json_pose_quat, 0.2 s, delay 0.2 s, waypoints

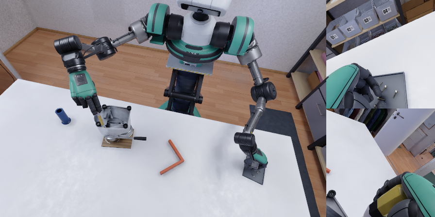R 591 -307 326, 12 7 -99, 77 62 14, 26, tips 15 24 124, 24 65 125, 6 64 125, -10 43 56, -22 42 51. L 552 389 31, 19 3 -98, 17 -98 0, 1, tips 18 -35 106, 18 -59 108, 7 -43 74, -10 -40 66, -21 -39 60. Base. Camera 925 -6 851, -60 -9 -80, -22 97 5
{"right": {"position": [0.591, -0.307, 0.326], "rotation": [0.038, 0.433, 0.899, 0.059], "gripper": 0.026, "thumb": [0.015, 0.024, 0.124], "index": [0.024, 0.065, 0.125], "middle": [0.006, 0.064, 0.125], "ring": [-0.010, 0.043, 0.056], "little": [-0.022, 0.042, 0.051]}, "left": {"position": [0.552, 0.389, 0.031], "rotation": [0.006, -0.991, -0.087, -0.098], "gripper": 0.001, "thumb": [0.018, -0.035, 0.106], "index": [0.018, -0.059, 0.108], "middle": [0.007, -0.043, 0.074], "ring": [-0.010, -0.040, 0.066], "little": [-0.021, -0.039, 0.060]}, "base": [0.000, 0.000, 0.000]}

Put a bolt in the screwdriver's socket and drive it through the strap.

{"right": {"position": [0.592, -0.307, 0.327], "rotation": [0.035, 0.435, 0.898, 0.059], "gripper": 0.011, "thumb": [0.017, 0.051, 0.115], "index": [0.021, 0.050, 0.120], "middle": [0.006, 0.052, 0.120], "ring": [-0.010, 0.044, 0.055], "little": [-0.021, 0.042, 0.050]}, "left": {"position": [0.553, 0.389, 0.031], "thumb": [0.017, -0.035, 0.106], "middle": [0.007, -0.043, 0.075], "ring": [-0.010, -0.040, 0.065]}}
